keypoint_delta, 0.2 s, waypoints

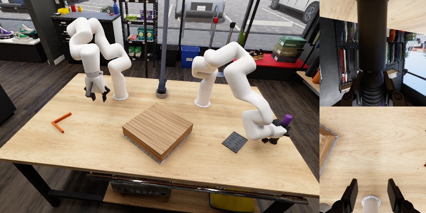R -344 587 806, 0 100 -1, -99 0 11, 56. L 723 676 679, 90 20 40, -40 0 91, 36. Camera 807, 2 63 78, 100 -3 0

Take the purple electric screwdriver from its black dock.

R500500500 L500429499514502469486502535
